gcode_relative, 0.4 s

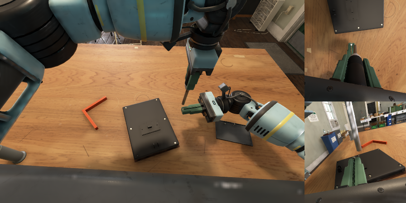R 454 -109 131, -18 98 -8, 98 18 0, 2. L 466 -96 277, 0 0 -100, 100 1 0, 31. Base. Head 3 54. Camera 181 4 556, 59 3 -81, 5 -100 0

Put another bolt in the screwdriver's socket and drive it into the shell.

T1 G91 G1 X0.0 Y0.0 Z0.0 A0.0 B0.0 C0.0 S4.3
T2 G91 G1 X-2.9 Y-0.2 Z-1.8 A0.0 B0.0 C0.0 S0.7
